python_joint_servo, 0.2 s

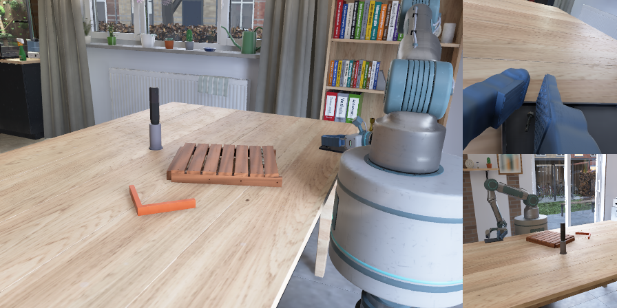R joints 87 60 135 115 86 -11, 272 -403 30, 91 -36 -19, -37 -93 -5, 12. Torso joints 117. Base. Camera 66 942 405, 37 -87 -32, -92 -40 3
arm.servo_j([1.524, 1.053, 2.352, 2.010, 1.502, -0.195])
arm.gripper.move(0.012)
torso.move(0.117)
base.move(0.000, 0.000, 0.000)

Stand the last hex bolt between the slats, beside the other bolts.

arm.servo_j([1.527, 1.054, 2.344, 1.994, 1.498, -0.191])
